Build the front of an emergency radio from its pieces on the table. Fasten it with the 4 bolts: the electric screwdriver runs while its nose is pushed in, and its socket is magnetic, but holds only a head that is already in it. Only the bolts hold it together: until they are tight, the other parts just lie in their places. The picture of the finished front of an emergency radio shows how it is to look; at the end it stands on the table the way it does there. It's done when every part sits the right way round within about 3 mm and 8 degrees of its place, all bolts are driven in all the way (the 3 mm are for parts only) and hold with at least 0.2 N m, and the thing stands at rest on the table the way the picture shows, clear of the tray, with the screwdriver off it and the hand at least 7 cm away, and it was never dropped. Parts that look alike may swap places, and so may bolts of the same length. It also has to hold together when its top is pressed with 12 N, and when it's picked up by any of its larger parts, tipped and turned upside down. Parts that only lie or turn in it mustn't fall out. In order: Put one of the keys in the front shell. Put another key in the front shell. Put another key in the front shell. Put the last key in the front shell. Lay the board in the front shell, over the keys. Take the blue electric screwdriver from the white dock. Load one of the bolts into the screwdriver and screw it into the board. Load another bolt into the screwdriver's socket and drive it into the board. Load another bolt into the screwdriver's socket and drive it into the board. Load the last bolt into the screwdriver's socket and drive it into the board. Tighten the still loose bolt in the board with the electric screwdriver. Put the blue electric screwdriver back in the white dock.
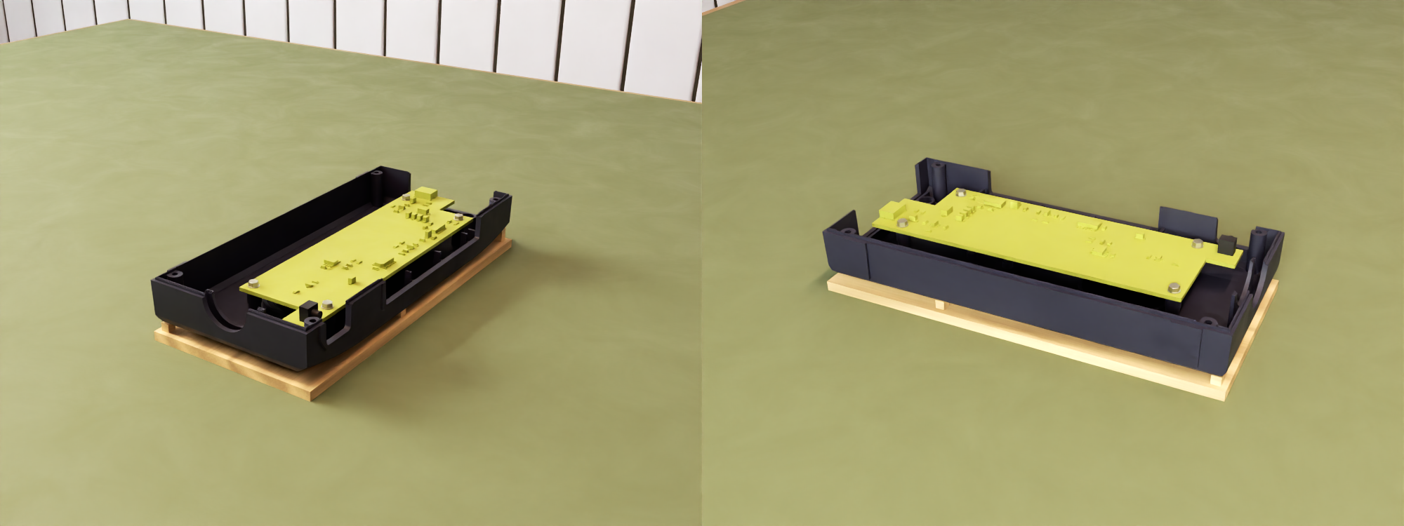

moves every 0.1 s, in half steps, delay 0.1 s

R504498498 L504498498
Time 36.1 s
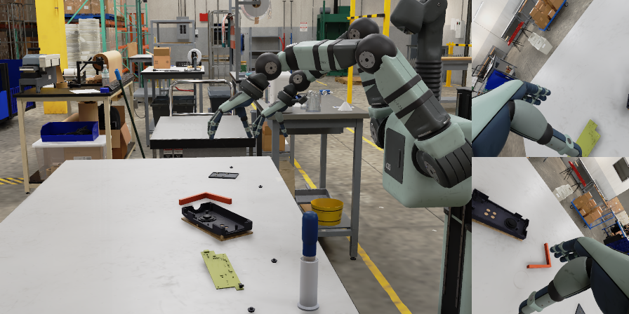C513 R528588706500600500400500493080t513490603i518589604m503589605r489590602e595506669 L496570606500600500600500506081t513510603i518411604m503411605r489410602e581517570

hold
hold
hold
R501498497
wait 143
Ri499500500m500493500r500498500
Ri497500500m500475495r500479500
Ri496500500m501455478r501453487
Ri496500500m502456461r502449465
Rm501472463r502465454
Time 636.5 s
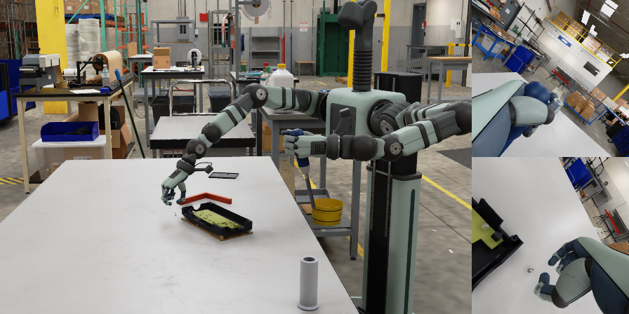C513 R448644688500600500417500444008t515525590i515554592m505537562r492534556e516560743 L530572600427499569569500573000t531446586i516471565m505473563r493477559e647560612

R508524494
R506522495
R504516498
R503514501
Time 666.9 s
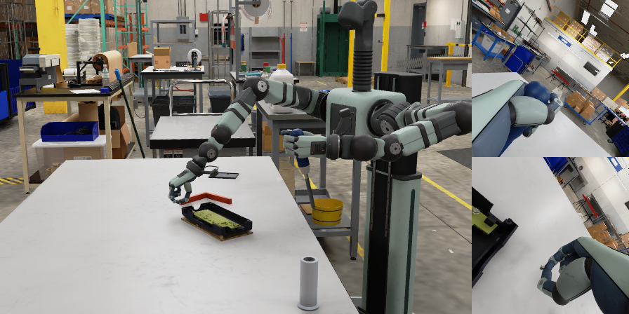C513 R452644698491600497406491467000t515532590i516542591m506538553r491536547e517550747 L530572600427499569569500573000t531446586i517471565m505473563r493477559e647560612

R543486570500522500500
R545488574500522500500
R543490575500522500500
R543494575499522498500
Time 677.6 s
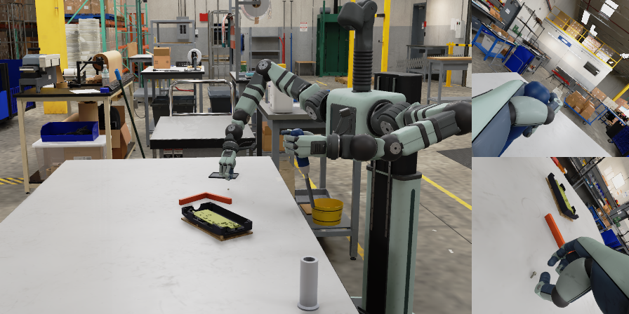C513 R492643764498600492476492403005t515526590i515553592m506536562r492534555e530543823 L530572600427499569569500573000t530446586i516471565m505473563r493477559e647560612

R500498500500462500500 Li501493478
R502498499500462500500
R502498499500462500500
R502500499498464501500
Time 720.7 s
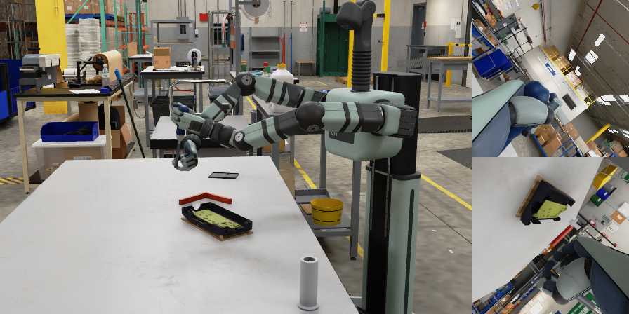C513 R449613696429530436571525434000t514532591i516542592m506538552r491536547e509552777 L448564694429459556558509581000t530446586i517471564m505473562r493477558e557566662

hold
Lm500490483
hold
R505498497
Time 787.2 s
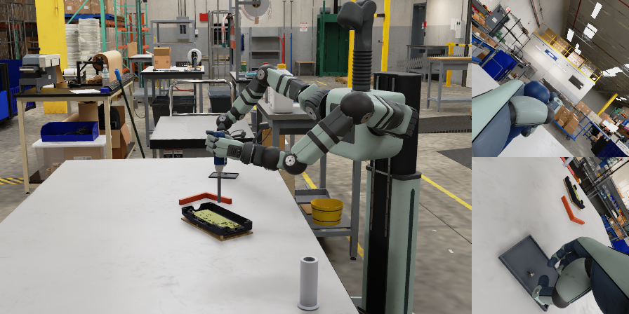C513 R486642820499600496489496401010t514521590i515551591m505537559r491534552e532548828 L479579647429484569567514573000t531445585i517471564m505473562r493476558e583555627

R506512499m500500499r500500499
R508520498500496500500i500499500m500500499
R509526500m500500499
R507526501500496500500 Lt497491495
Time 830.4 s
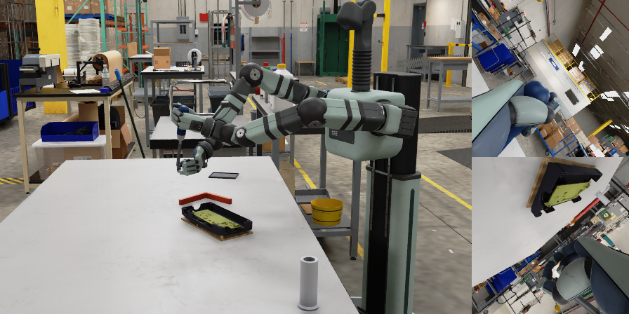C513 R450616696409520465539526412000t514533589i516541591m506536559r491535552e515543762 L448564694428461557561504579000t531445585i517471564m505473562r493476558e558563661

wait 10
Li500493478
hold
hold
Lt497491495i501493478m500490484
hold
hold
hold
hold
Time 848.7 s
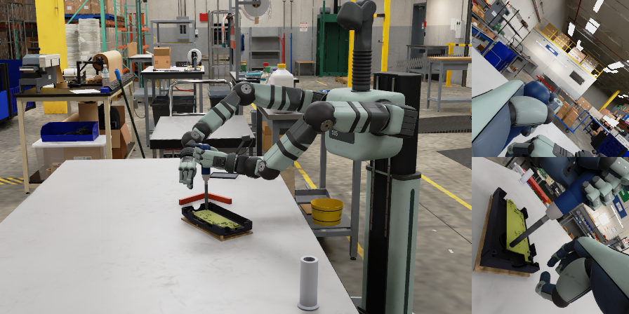C513 R461631690498595468495468406004t514527590i515551591m506536563r491533555e508560770 L466597686429486569568511573000t530446586i516471564m505473562r493476558e562564650

L504500500
hold
L504498498
L504498498
L501498497m500490484
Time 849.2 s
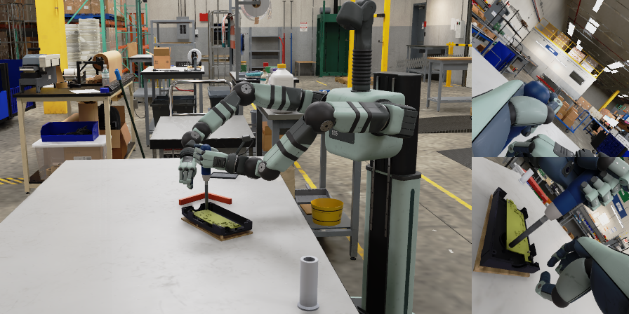C513 R461631690498595468495468406004t514527590i515551591m506536563r491533555e508560770 L467597686429486569568512572000t530446586i516471564m505473562r493476558e562565650

hold
L501500502
hold
L504500503
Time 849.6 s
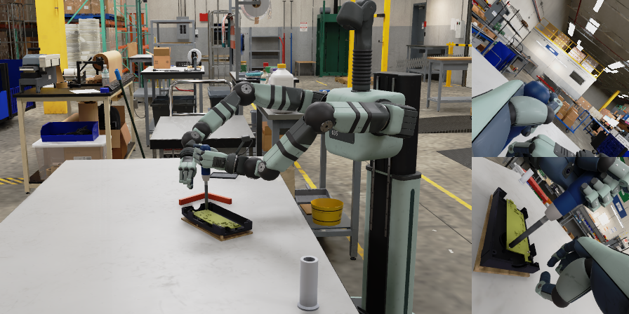C513 R461631690498595468495468406004t514527590i515551591m506536563r491533555e508560770 L466597686429486569568511573000t530446586i516471564m504473562r493476557e562565650

hold
L504500500i502493478
L504498500
L504498498
hold
Lt498491493i501493478
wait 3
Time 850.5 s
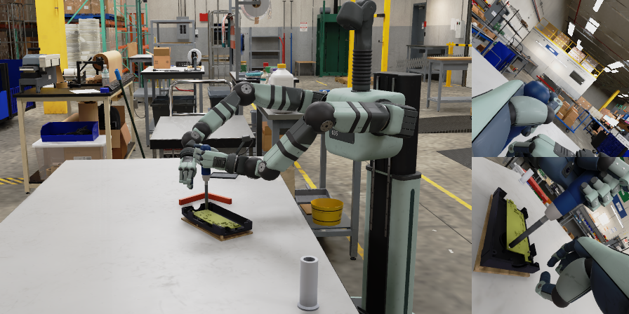C513 R461631690498595468495468406004t514527590i515551591m506536563r491533555e508560770 L466597686429486569568512573000t531445585i517471564m504473562r493476558e562565650

hold
L503500501
L503504501t498492495
L503508501
L501508502
L501508502
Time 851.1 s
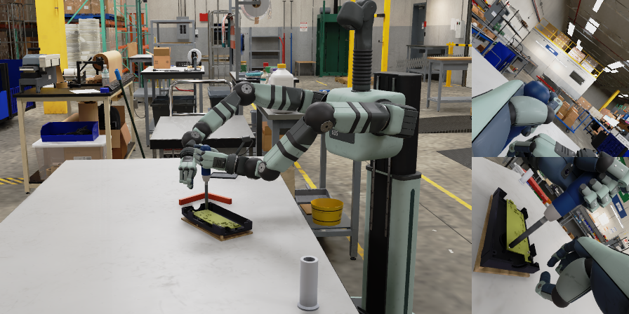C513 R461631690498595468495468406004t514527590i515551591m506536563r491533555e508560769 L466597687429486569568512573000t531445585i517471564m505473562r493476558e562565650

R502498499 L501508502
hold
L503508501
Lr498486487
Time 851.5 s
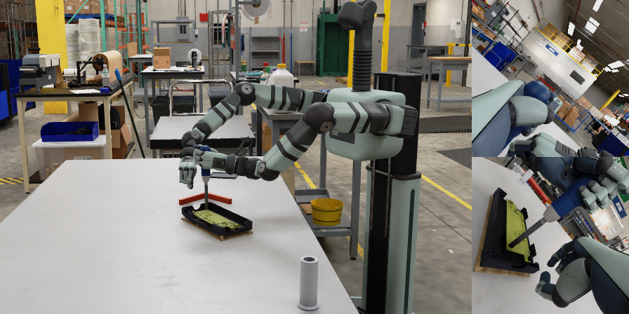C513 R461631690498595468495468406004t514527590i515551591m506536563r491533555e508560769 L466598687429487569568512573000t531445585i517471564m505473562r493476558e561565650

hold
hold
hold
hold
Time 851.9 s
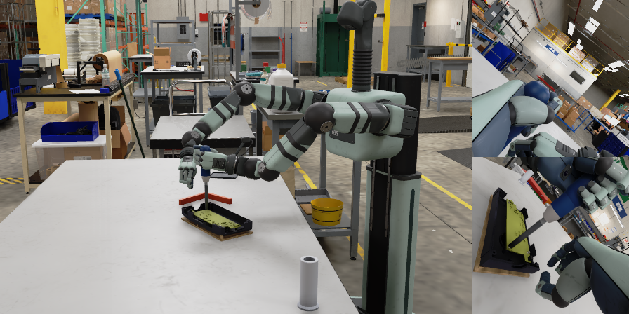C513 R461631690498595468495468406004t514527590i515551591m506536563r491533555e508560769 L466598687429487569568512573000t531445585i517471564m505473562r493476558e561565650

hold
hold
L503508501
hold
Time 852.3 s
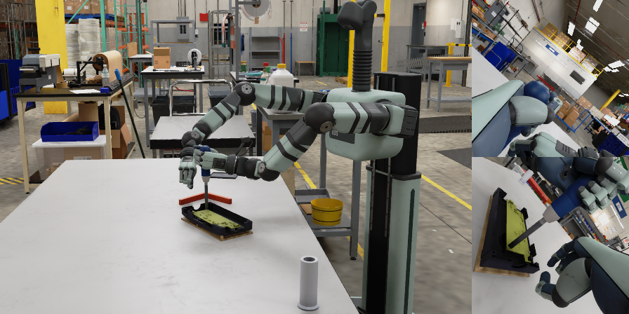C513 R461631690498595468495468406004t514527590i515551591m506536563r491533555e508560769 L466598687429487569568512573000t531445585i517471564m505473562r493476558e561565650

L503506501
Li500493478m501490485
hold
hold
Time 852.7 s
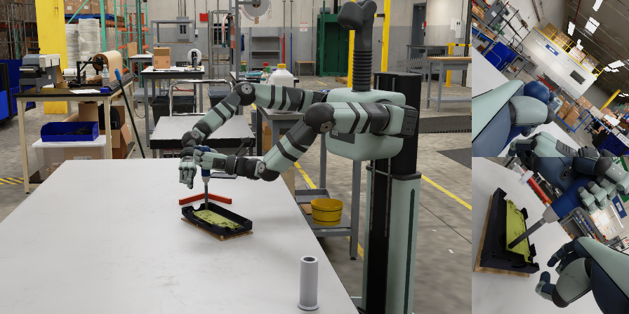C513 R461631690498595468495468406004t514527590i515551591m506536563r491533555e508560769 L466598687429487569568512573000t531445585i516471564m505473562r493476558e561566650

L503506501
Li501493478
L503508501
hold
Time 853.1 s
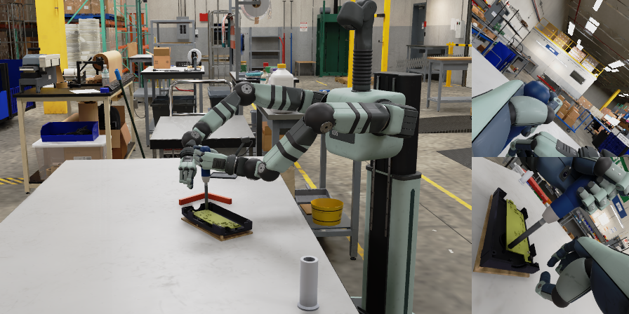C513 R461631690498595468495468406004t514527590i515551591m506536563r491533555e508560769 L466598687429487569568512573000t531445585i516471564m505473562r493476558e561566650

L503506501m500490484
Lt497491495
hold
hold
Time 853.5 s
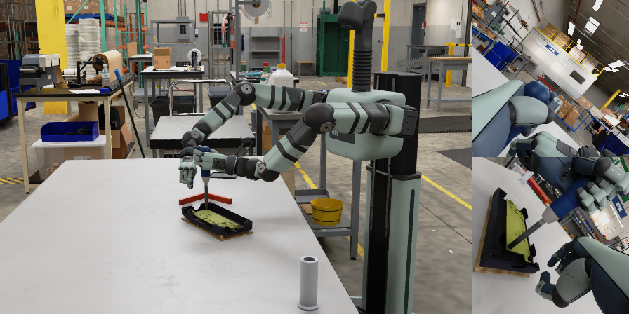C513 R461631690498595468495468406004t514527590i515551591m506536563r491533555e508560769 L466599687429487569568512573000t531445586i516471564m505473562r493476558e561566650

hold
L503506501
hold
L503508501
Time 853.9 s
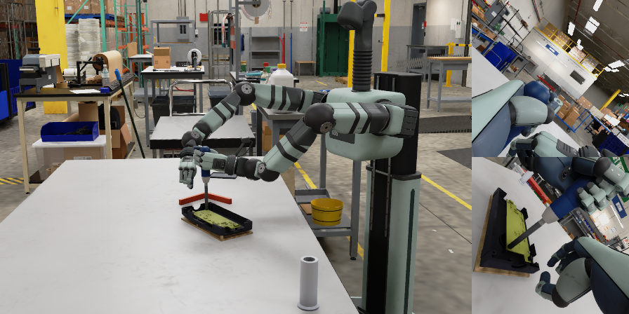C513 R461631690498595468495468406004t514527590i515551591m506536563r491533555e508560769 L466599687429487569568512573000t530446586i516471564m505473562r493476558e561566650

Lm500490484
L503506501
hold
L503506501
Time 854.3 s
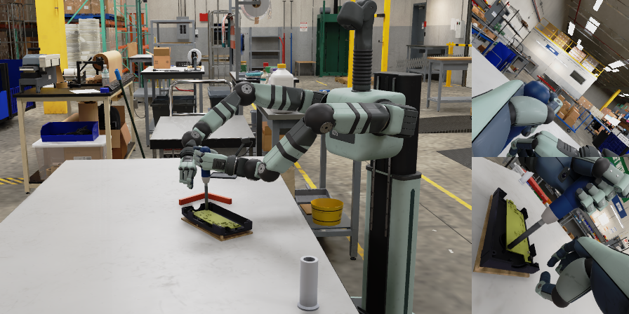C513 R461631690498595468495468406004t514527590i515551591m506536563r491533555e508560769 L466599687428487568567512573000t530446586i516471564m505473562r493476558e561566650

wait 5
Lr499486486
hold
hold
Lm499490484
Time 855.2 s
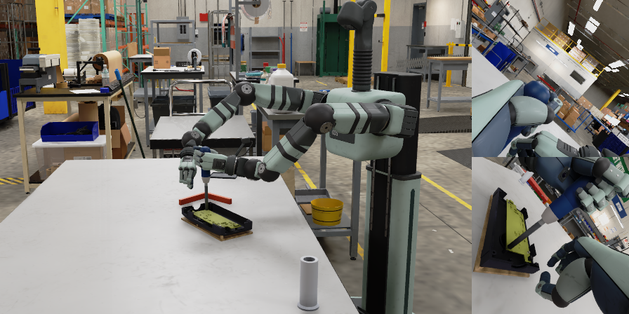C513 R461631690498595468495468406004t514527590i515551591m506536563r491533555e508560769 L466599687429487569568512573000t530446586i516471564m505473562r493476557e561566650

L504502500
L505500497503500501500
L505498493505500502500
L506498484510500502500
L505498469519500502500m500490484r498486487
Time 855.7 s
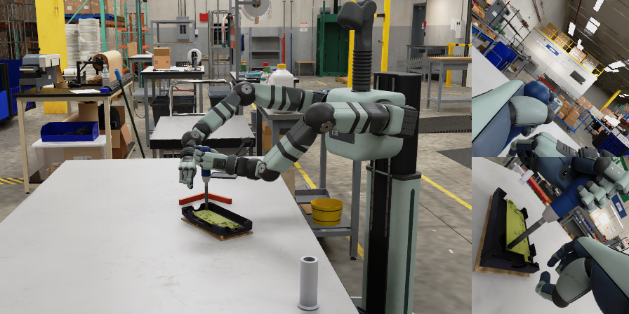C513 R461631690498595468495468406004t514527590i515551591m506536563r491533555e508560769 L466598686429486569568511573000t530446586i516471564m504473562r493476557e562566650

L505498455528500502500
L504500445534500501500
L504504440536500500500
L502506441538500501500t498491493m501490484
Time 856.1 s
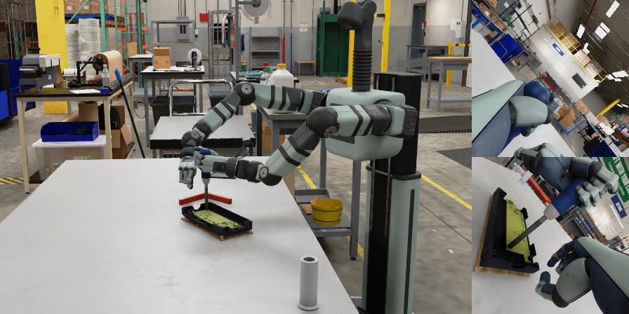C513 R461631690498595468495468406004t514527590i515551591m506536563r491533555e508560769 L467597678428474565567498574000t530446586i516471564m504473562r493476558e564569645

L501508444537500502500
L504510454530500503500
L505508464523500502500
L504502480514500502500
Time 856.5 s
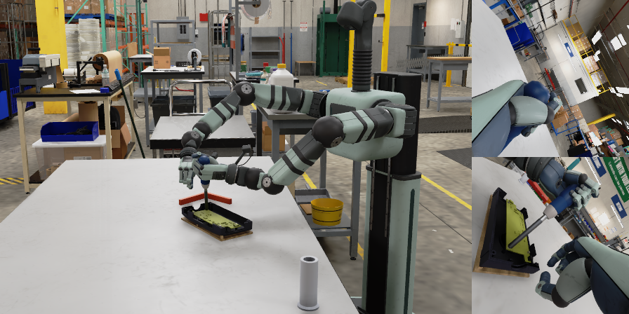C513 R461631690498595468495468405004t514527590i515551591m506536563r491533555e508560769 L467598666429458556567480571000t531445585i516471564m505473562r493476557e567575641

L503496492
L504490498t498492495
hold
L503492501
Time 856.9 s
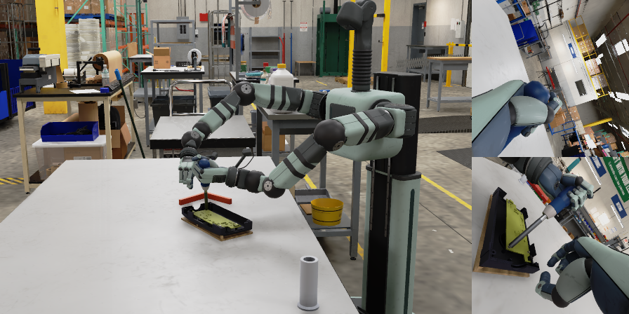C513 R461631690498595468495468406004t514527590i515551591m506536563r491533555e508560770 L467598663429454553568476569000t531445585i516471564m505473562r493476558e567576639

hold
hold
hold
L503498501502500499500
Li502493478
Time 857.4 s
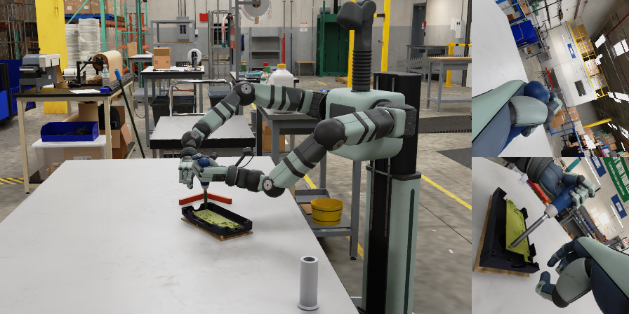C513 R461631690498595468495468406004t514527590i515551591m506536563r491533555e508560770 L467598663429454553568476570000t531445585i516471564m505473562r493476558e567576639

Lm500490484
hold
Li501493478
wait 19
Li500493478
Lt497491495m499490484
hold
Li501493478
hold
hold
Lm500490485
hold
Lm501490484
hold
hold
hold
hold
hold
hold
hold
hold
hold
hold
hold
hold
Li502493478
Lr499486486
hold
hold
Li501493478
hold
hold
hold
hold
hold
Lt498491493
Lr498486487
hold
hold
hold
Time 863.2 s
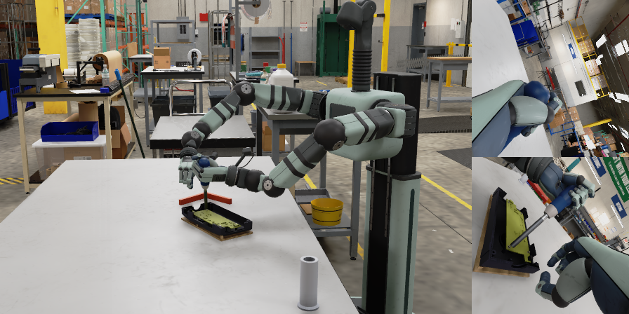C513 R461631690498595468495468406004t514527590i515551591m506536563r491533555e508560770 L467598663429453553568475569000t531445585i516471564m505473562r493476557e567576639

hold
L503496501t498492495
R502498499500502500500 L504490500
R501498497500504500500 L505484502
R501496497500506500500 L504476507496500500500
R499496498498506501500 L502466517489500501500
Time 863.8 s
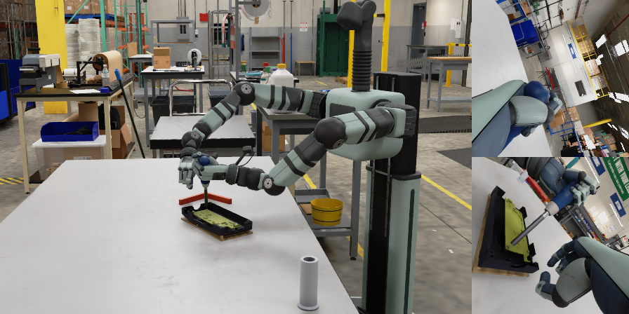C513 R461631689497595468493468406004t514527590i515551591m506536563r491533555e508560769 L467596663429454553568475569000t531445585i516471564m505473562r493476557e568575639

R496496497498508501500 L503460530482500500500
R494496496500510500500 L503458543475500499500r499486487
R493494495500512500500 L503458552468500498500
R492496493500514500500 L503460556463502498500
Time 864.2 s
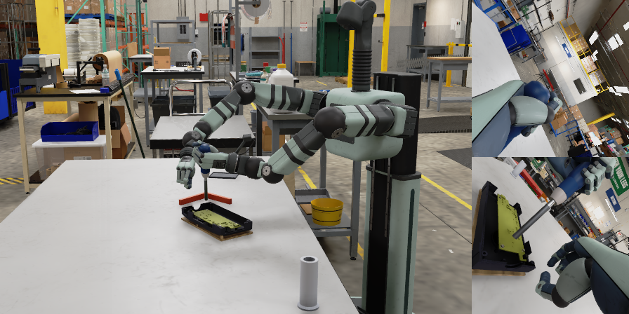C513 R459630689495594468487467406004t514527590i515551591m506536563r491533555e508559769 L467589670429462559567486572000t531445585i516471564m505473562r493476557e567567640

R492498493500514500500 L503464556463502498500
R492498493500512500500 L500466555464500500500
R493498495500512500500 L492474539470500499500m500490484
R493498495500514500500 L484484521478500500500
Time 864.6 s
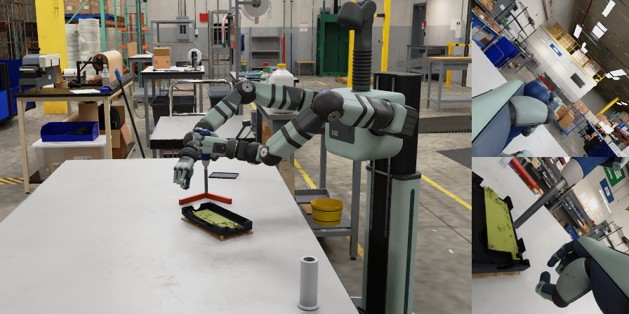C513 R456630687493595468477467408004t514527590i515551591m506536563r491533555e508558768 L466582682429479567568505573000t531445585i517471564m505473562r493476558e566556645

R495498494501510502500 L474502497487500500500
R497498495501506502500 L469516482493500499500
R498500496500506500500 L472528474r498486487
R501500497 L479534479
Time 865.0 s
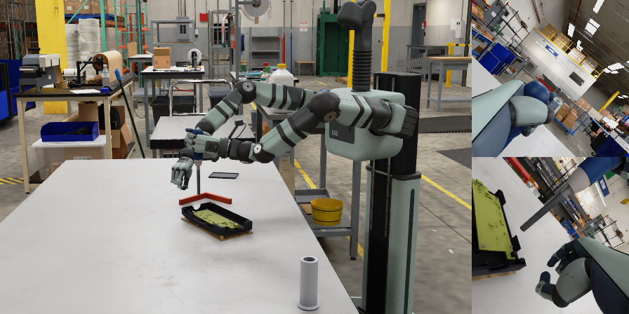C513 R455630686490595469471467410004t514527590i515551591m506536563r491533555e509558767 L460584681429485569568511573000t531445585i517471564m505473562r493476558e564557648

R502498499500502500500 L489536487t497491495
L496532493i500493478
L501524497
L503514501
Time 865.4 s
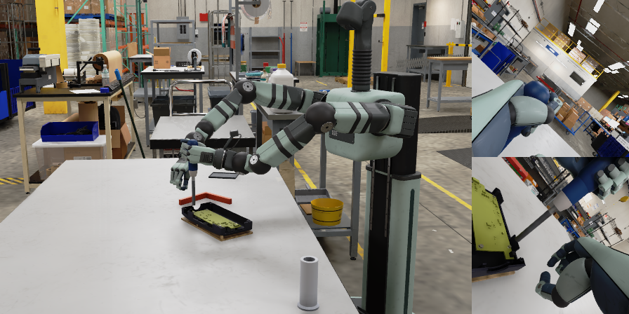C513 R454631686490595469470467410004t514527590i515551591m506536563r491533555e509558766 L457592678429485569568511573000t530446586i516471564m505473562r493476558e562565649

Li501493478
hold
L503498501
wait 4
L504496500
hold
hold
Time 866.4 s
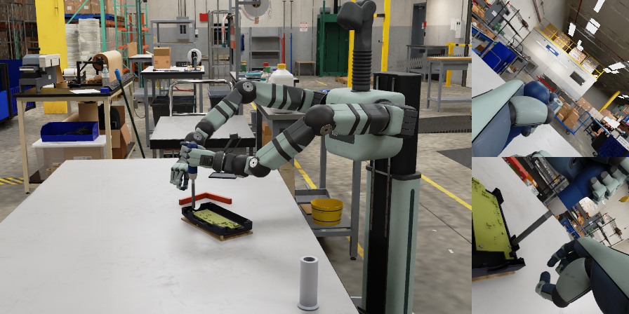C513 R454631686490595469470467410004t514527590i515551591m506536563r491533555e509558766 L457594679429485569568511573000t530446586i516471564m505473562r493476558e562567650

hold
hold
hold
hold
hold
hold
hold
Li502493478
hold
hold
Lr499486486
Lt498491493i501493478
hold
hold
hold
hold
Lt498492495
hold
hold
Lr498486487
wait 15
L503500501
L503504501
L501508502497500499500
L500508500t497491495
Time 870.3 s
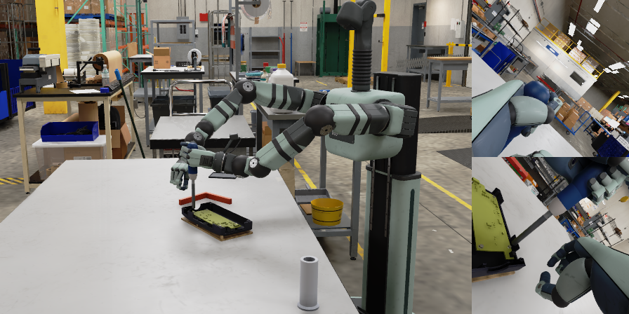C513 R454631686490595469470467410004t514527590i515551591m506536563r491533555e509558766 L457594679429485569568511573000t531445585i516471564m505473562r493476557e561567650

L500506500i500493478
L503504501499500498500
hold
Li501493478
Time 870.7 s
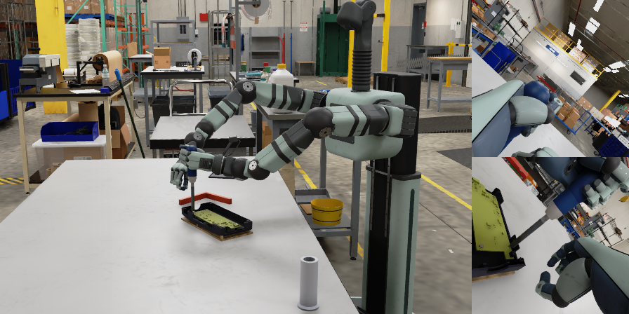C513 R454631686490595469470467410004t514527590i515551591m506536563r491533555e509558766 L456596679429487569568511573000t530446586i516471564m505473562r493476557e561569650

hold
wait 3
L503502501
L501508502
L501512502
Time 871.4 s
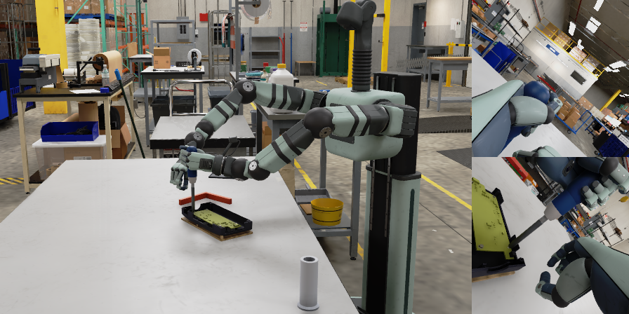C513 R454630686490595469470467410004t514527590i515551591m506536563r491533555e509558766 L456597679429487569568511573000t530446586i516471564m505473562r493476557e561569650

L501514502
L501514502
hold
L501508502
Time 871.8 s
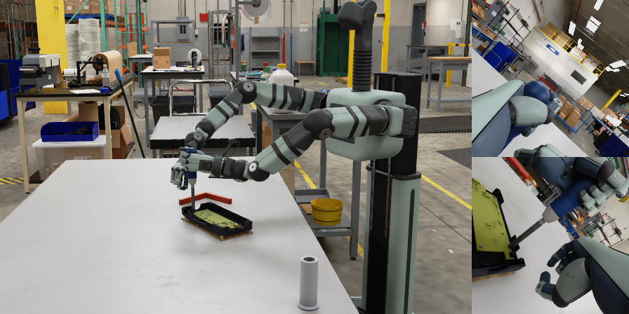C513 R455630686490595469470467410004t514527590i515551591m506536563r491533555e509558766 L456598679428487569568511573000t530446586i516471564m505473562r493476557e561570651

hold
L503508501
hold
L503510501r499486487
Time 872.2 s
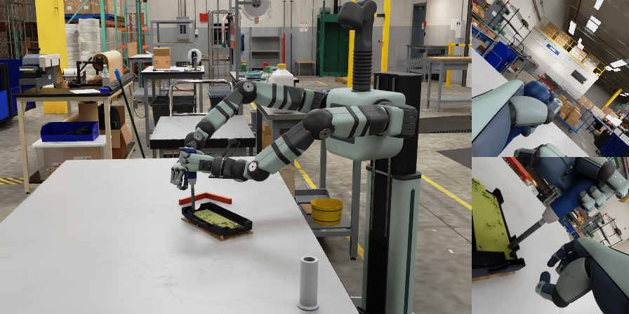C513 R455630686490595469470467410004t514527590i515551591m506536563r491533555e509558766 L456598679428488569568511573000t530446586i516471564m505473562r493476557e561570651

hold
hold
hold
hold
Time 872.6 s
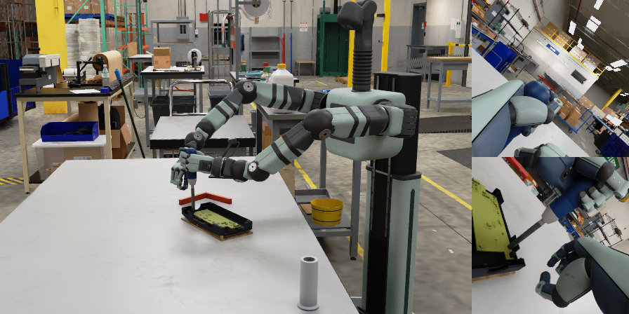C513 R455630686490595469470467410004t514527590i515551591m506536563r491533555e509558766 L456598679428488569568511573000t530446586i516471564m505473562r493476557e561570651

Li502493478
hold
L503510501t498491493
Li501493478r498486487
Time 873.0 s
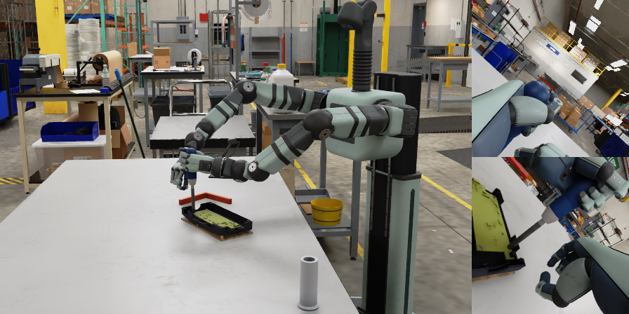C513 R455630686490595469470467410004t514527590i515551591m506536563r491533555e509558766 L456599679428488569568511573000t531446586i517471564m505473562r493476557e561571651

hold
Lt498491494
hold
hold
